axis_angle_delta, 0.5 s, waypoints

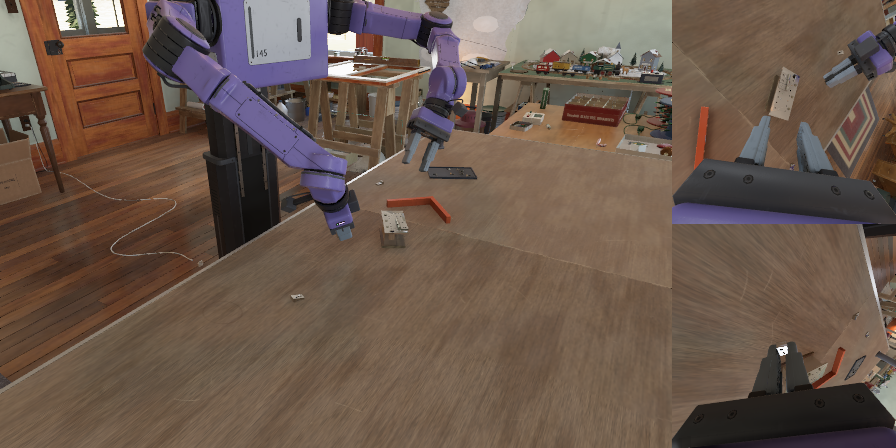R 511 -135 63, -27 49 -83, -79 38 48, 12. L 507 105 161, 8 -58 -81, -53 -71 46, 38. Base. Camera 1161 -746 524, -66 60 -45, 67 74 0

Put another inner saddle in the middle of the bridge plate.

right position: -0.5 2.5 1.4; rotation: 0.30 0.81 -0.50 22.9; gripper: 0.0
left position: -2.1 -6.4 0.9; rotation: -0.94 -0.02 0.35 15.7
base: 0.0 0.0 0.0
